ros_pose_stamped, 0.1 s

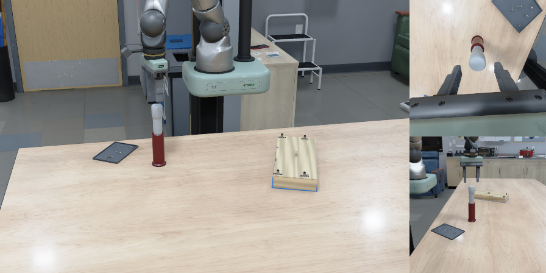R 464 -277 240, 0 0 -100, -97 -25 0, 56. Base. Camera 2040 -420 771, -90 17 -39, 19 98 0
pose: {position: {x: 0.4640, y: -0.2767, z: 0.2402}, orientation: {x: 0.789, y: -0.614, z: -0.001, w: 0.001}}
gripper: {position: 0.0563}
base: {forward: 0.0000, left: 0.0000, turn_left: 0.000}

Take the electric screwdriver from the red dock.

pose: {position: {x: 0.4634, y: -0.2760, z: 0.2192}, orientation: {x: 0.789, y: -0.614, z: -0.001, w: 0.001}}
gripper: {position: 0.0561}
